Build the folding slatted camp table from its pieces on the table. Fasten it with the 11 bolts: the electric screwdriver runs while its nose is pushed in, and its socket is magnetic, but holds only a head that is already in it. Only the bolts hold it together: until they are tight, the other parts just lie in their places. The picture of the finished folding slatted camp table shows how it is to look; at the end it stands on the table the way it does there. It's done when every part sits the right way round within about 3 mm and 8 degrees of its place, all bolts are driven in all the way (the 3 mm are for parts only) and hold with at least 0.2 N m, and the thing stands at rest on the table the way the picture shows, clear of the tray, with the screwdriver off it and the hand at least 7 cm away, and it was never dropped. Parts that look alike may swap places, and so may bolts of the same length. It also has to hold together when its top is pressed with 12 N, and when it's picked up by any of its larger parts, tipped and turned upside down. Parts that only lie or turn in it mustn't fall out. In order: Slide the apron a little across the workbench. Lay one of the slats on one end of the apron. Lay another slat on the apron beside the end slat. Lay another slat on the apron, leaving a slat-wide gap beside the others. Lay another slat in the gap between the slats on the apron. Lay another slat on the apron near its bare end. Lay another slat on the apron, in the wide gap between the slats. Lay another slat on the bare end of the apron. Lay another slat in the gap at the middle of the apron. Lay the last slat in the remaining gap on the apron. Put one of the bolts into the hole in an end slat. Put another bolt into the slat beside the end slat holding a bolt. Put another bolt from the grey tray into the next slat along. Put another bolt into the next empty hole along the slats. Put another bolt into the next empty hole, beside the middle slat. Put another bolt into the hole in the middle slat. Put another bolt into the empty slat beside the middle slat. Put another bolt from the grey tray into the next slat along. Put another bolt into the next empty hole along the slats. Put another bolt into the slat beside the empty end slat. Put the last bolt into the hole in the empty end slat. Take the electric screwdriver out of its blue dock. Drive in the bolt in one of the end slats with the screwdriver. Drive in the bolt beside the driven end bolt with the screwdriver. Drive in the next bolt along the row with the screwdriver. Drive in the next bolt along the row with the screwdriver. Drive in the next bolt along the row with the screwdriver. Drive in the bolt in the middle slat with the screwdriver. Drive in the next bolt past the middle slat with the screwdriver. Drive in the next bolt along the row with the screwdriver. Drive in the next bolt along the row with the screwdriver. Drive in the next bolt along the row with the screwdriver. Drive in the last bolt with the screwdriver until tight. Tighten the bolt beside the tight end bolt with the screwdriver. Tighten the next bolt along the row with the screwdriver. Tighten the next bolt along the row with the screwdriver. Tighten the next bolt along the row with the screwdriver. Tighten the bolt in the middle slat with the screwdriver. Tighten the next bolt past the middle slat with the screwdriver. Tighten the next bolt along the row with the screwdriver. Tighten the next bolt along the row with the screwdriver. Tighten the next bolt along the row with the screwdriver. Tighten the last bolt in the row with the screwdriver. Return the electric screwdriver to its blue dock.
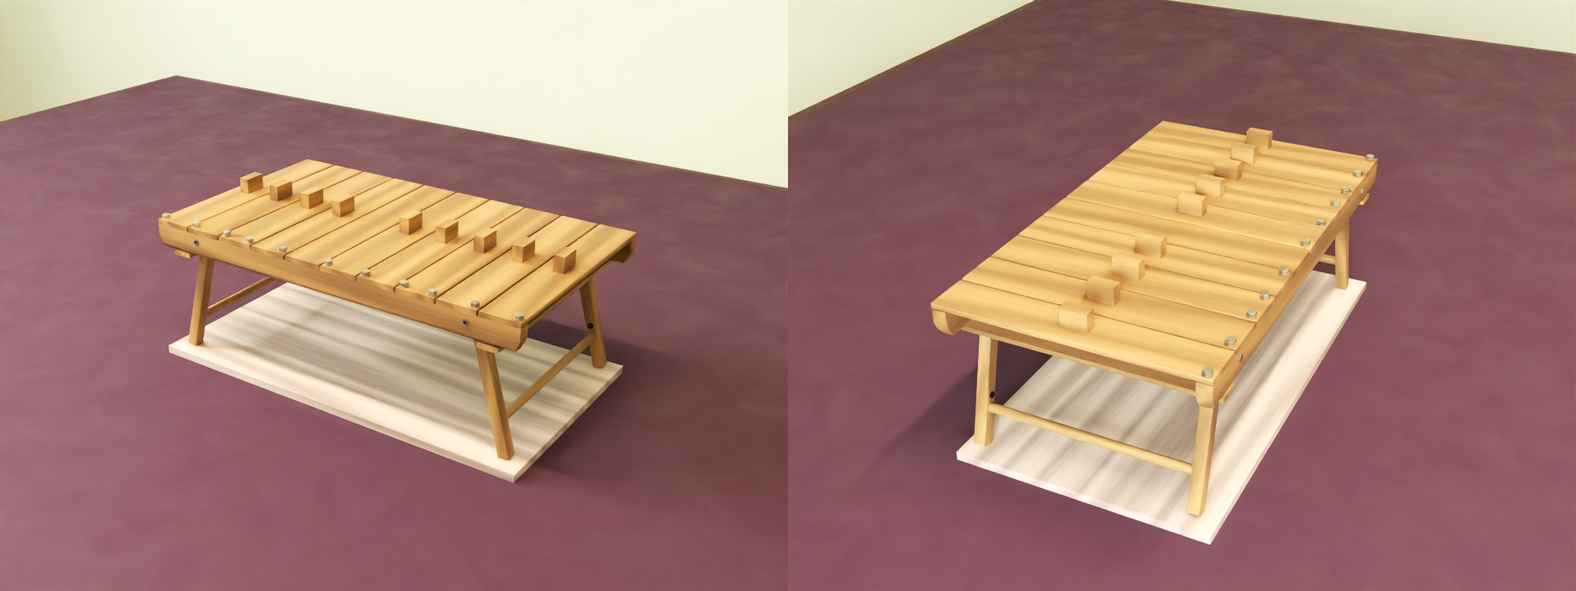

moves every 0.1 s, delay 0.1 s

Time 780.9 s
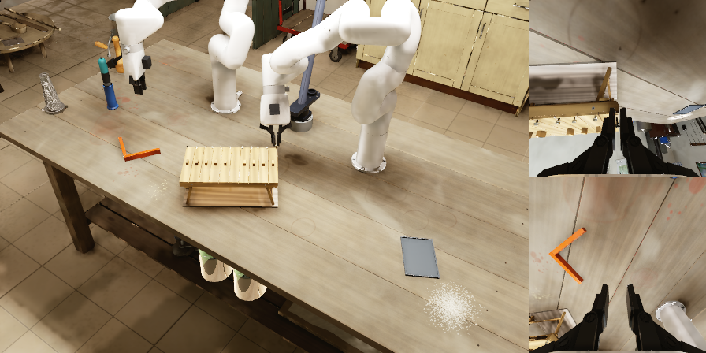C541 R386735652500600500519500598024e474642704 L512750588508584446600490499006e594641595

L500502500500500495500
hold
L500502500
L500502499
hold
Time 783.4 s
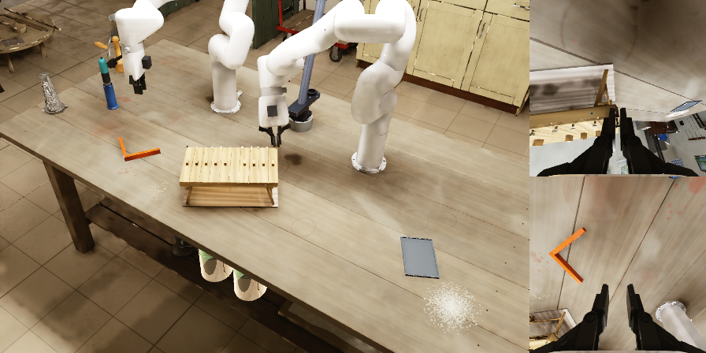C541 R386735652500600500519500598024e474642704 L512751588511584446599486499006e592641597

hold
L500500500500500500514
L500500500500500500504
hold
hold
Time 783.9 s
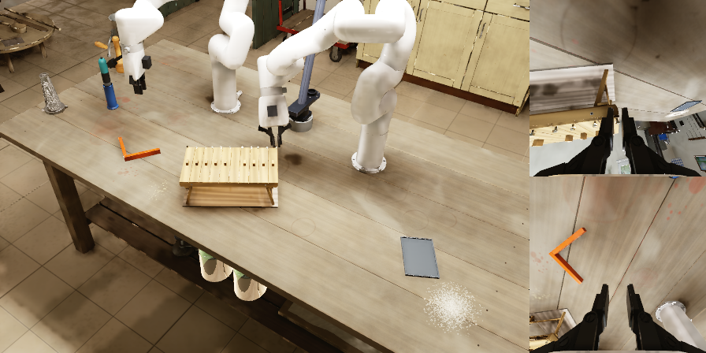C541 R386735652500600500519500598024e474642704 L512751588511583446599486499018e592641597

hold
hold
hold
hold
hold
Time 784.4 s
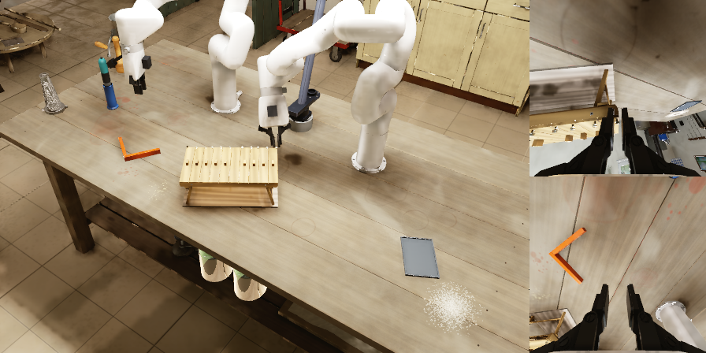C541 R386735652500600500519500598024e474642704 L512751588511584446599486499010e592641597

hold
hold
hold
hold
hold
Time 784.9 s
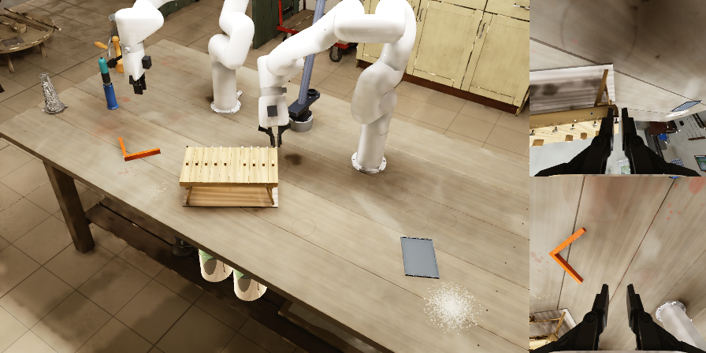C541 R386735652500600500519500598024e474642704 L512751588511584446599486499010e592641597

hold
hold
hold
hold
hold
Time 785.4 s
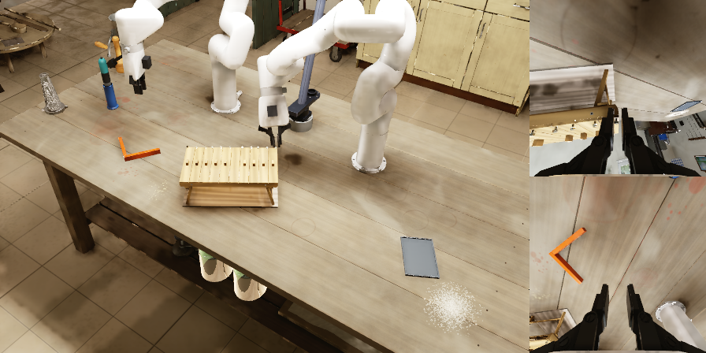C541 R386735652500600500519500598024e474642704 L512751588511584446599486499010e592641597

hold
hold
hold
hold
hold
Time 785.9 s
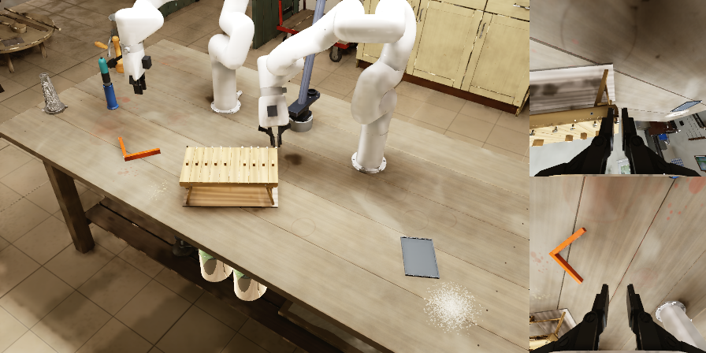C541 R386735652500600500519500598024e474642704 L512751588511584446599486499010e592641597

hold
hold
hold
hold
hold
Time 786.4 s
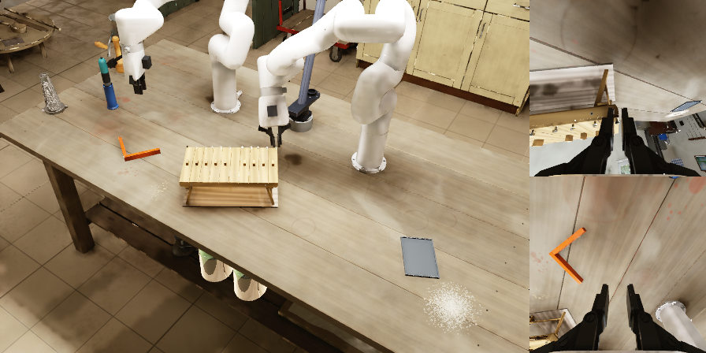C541 R386735652500600500519500598024e474642704 L512751588511584446599486499010e592641597

hold
hold
hold
hold
hold
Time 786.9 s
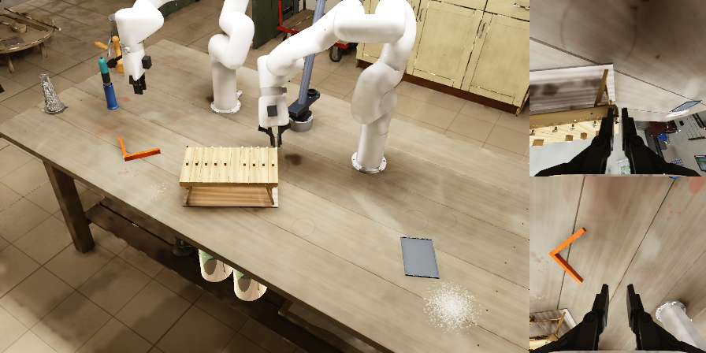C541 R386735652500600500519500598024e474642704 L512751588511584446599486499010e592641597

hold
hold
hold
hold
hold
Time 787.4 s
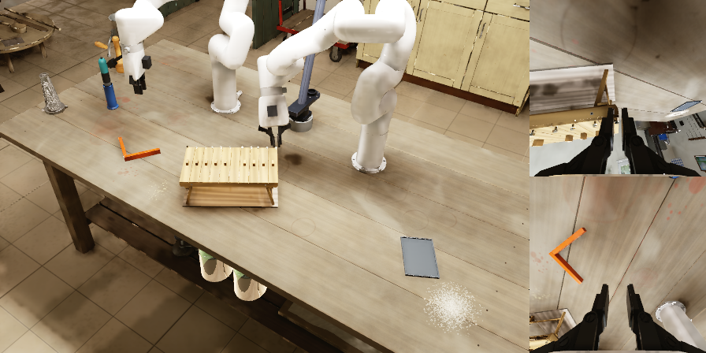C541 R386735652500600500519500598024e474642704 L512751588511584446599486499010e592641597

hold
hold
hold
hold
hold
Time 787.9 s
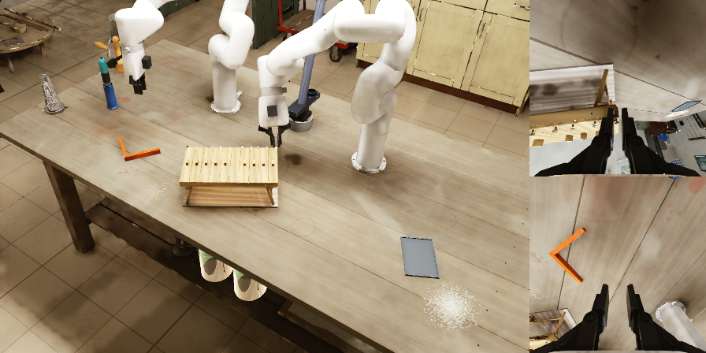C541 R386735652500600500519500598024e474642704 L512751588511584446599486499010e592641597

hold
hold
hold
hold
hold
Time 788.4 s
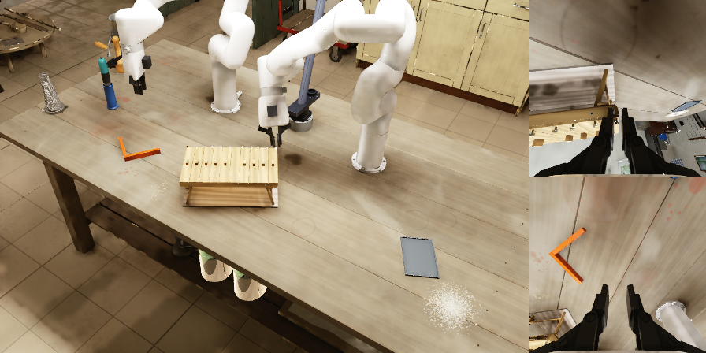C541 R386735652500600500519500598024e474642704 L512751588511584446599486499010e592641597

hold
hold
hold
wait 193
R500499500500500500505
R497497503500496500500 L500497500
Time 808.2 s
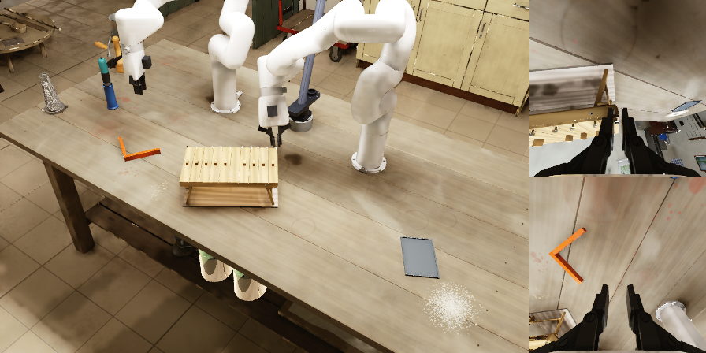C541 R386735652500600500519500598024e474642704 L512751588511584446599486499010e592641597

R493494506500492500511 L500494500
R487490512500484500500 L499487499501499500500
R482486517500476500505 L498482498502497501500
R476482522500468500500 L493479493507494504500
R473480525500464500505 L489480488511490507504e516501488
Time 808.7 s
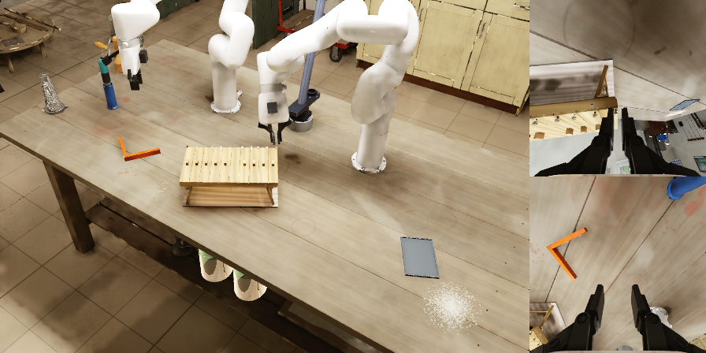C541 R380730658500600500492500600041e472642705 L512746588511585448599487501010e596641593

R471481526500462500500 L483484481517483510500
R471482527500461500503 L478488479521479512500
R472485526501461500500 L476491472524475513500
R472487526500462500500 L475494472524475513500
R473490526500462500500 L474496471524475514500e497500498
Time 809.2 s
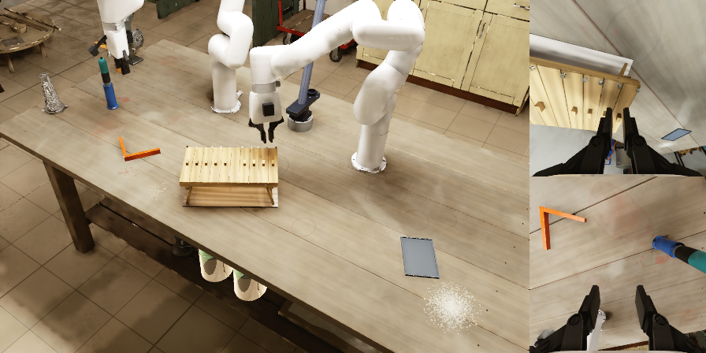C541 R366721671500600500431500572049e465641704 L502739578505598482595501533014e599642588

R474492525500462500500 L474498473523477516500
R475494524501461500500 L476501475522479520503
R474496525500461500504 L477502476522480524500
R473497526500462501500 L480504479523483526500e514507475
R475499524500462501500 L481503480524485527500
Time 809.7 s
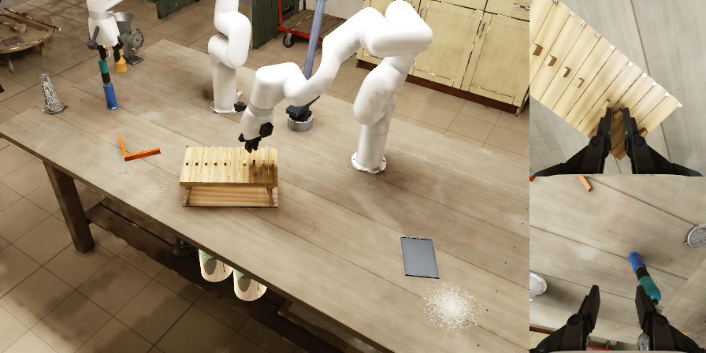C541 R352718684500600500401500511049e456641699 L489738565472594519574508567017e601643582

R478500521500465500500 L482504482524486527495
R480499519500470500497 L484506482525487525500
R485500514500478500500 L486511486523490521500
R490500509500486501500 L488514489519493517500
R495501505500493501500 L491515494514495512500
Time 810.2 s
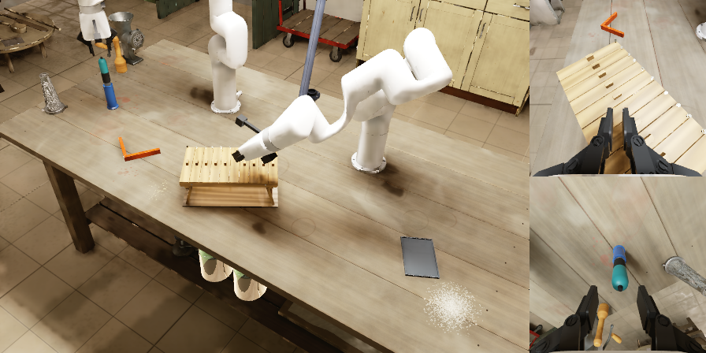C541 R342717693500600500408500460050e448642694 L480740556432561542555503584012e612662551

L495514497507497507500
L498511500503499503500
R500500499500500500500 L500509500
hold
hold
